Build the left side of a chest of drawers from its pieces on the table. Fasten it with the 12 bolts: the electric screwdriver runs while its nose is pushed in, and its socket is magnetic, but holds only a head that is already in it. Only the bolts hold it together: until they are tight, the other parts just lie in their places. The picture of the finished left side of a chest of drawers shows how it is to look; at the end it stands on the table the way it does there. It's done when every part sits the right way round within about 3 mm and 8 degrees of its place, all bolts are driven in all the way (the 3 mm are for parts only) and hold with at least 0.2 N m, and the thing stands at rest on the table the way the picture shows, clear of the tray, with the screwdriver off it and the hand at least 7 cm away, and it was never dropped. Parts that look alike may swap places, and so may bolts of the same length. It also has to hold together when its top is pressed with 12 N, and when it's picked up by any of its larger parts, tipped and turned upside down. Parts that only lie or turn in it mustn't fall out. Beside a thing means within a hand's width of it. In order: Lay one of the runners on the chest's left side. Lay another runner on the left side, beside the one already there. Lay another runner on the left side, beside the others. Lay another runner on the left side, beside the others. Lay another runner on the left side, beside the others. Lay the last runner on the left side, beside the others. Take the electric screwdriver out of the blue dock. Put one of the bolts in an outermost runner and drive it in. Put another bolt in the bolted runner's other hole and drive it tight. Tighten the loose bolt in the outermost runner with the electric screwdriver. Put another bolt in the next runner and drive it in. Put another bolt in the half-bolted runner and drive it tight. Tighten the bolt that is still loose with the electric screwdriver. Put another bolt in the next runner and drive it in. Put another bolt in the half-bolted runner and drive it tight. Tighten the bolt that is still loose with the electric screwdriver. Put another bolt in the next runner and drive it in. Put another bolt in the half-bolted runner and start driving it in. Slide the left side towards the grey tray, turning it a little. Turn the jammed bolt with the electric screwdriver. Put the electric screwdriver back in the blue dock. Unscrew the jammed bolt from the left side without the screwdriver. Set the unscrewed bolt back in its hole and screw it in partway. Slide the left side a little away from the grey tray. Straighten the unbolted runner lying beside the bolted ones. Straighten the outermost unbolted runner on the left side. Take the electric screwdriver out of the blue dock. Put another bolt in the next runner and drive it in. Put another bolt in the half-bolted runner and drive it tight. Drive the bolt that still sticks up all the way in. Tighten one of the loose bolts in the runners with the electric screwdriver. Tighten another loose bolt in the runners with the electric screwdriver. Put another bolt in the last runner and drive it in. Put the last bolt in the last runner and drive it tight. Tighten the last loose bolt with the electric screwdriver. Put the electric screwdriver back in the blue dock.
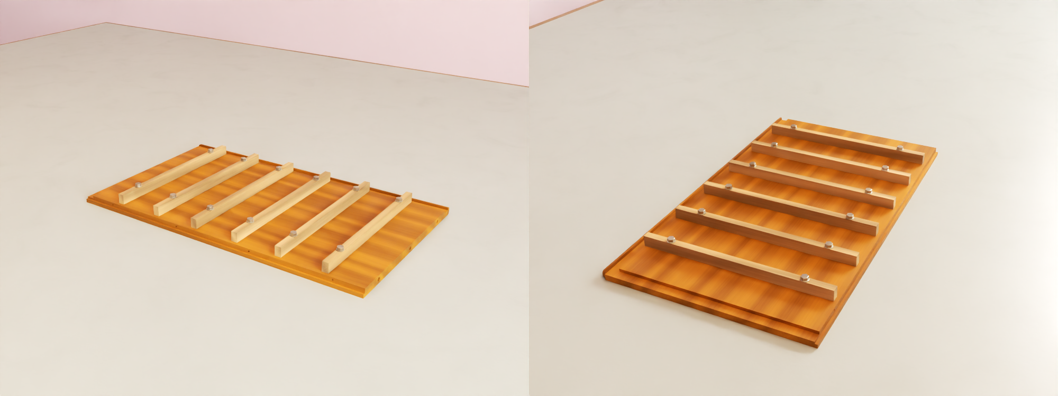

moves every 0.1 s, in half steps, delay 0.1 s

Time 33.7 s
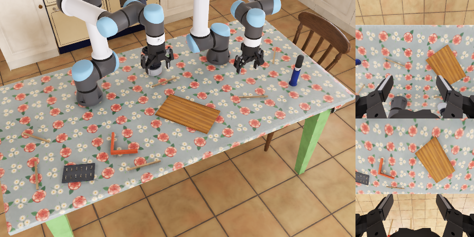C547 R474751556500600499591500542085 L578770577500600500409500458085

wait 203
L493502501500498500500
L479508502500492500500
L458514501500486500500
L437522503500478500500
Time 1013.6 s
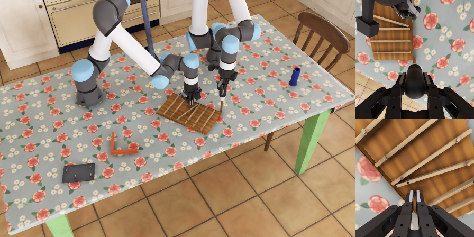C547 R512839596500600500409500458005 L553805583497600503552500585035

hold
hold
hold
hold
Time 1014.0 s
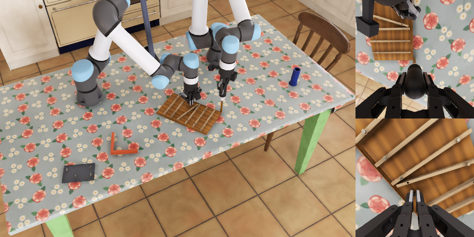C547 R512839596500600500409500458005 L553805583497600503552500585035

hold
hold
hold
hold
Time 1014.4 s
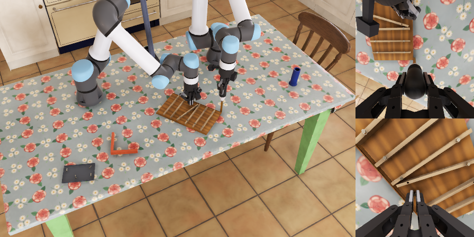C547 R512839596500600500409500458005 L553805583497600503552500585035

hold
hold
hold
hold
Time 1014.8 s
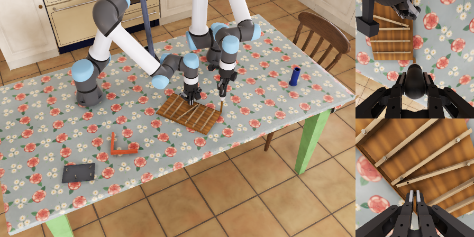C547 R512839596500600500409500458005 L553805583497600503552499585035

hold
hold
hold
hold
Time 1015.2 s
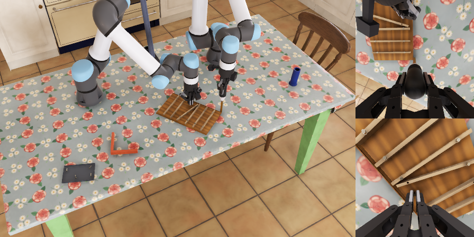C547 R512839596500600500409500458005 L553805583497600503552499585035

hold
hold
hold
hold
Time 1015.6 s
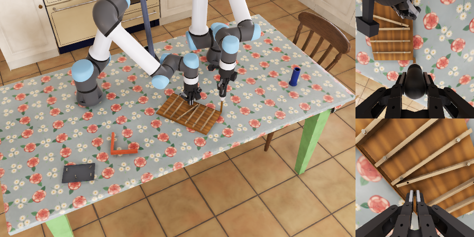C547 R512839596500600500409500458005 L553805583497600503552499585035

hold
hold
hold
hold
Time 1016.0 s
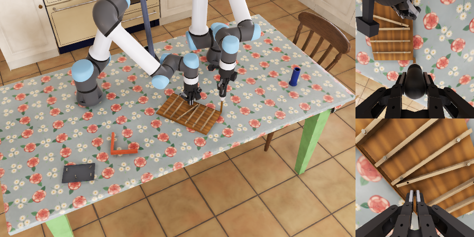C547 R512839596500600500409500458005 L553805583497600503552499585035

hold
hold
hold
hold
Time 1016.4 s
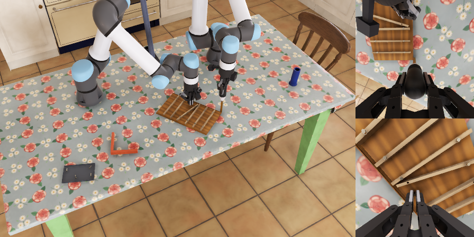C547 R512839596500600500409500458005 L553805583497600503552499585035

hold
hold
hold
hold
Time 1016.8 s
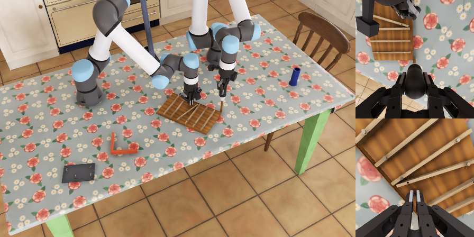C547 R512839596500600500409500458005 L553805583497600503552500585035

hold
hold
R500500500500500500514
R500500500500500500508
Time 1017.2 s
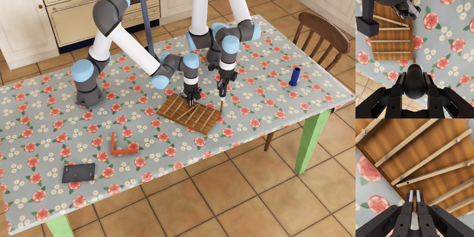C547 R512839596500600500409500458005 L553805583497600503552499585035

hold
hold
hold
hold
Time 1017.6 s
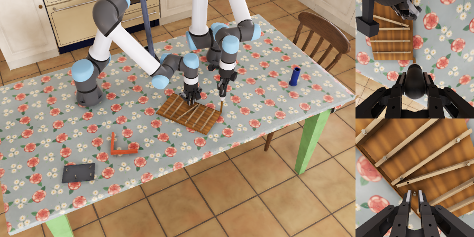C547 R512839596500600500409500458014 L553805583496600503552500585035

hold
hold
hold
hold
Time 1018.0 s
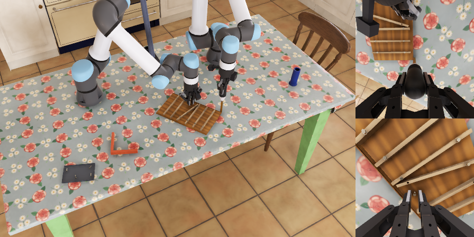C547 R512839596500600500409500458014 L553805583496600503552500585035

hold
hold
hold
hold
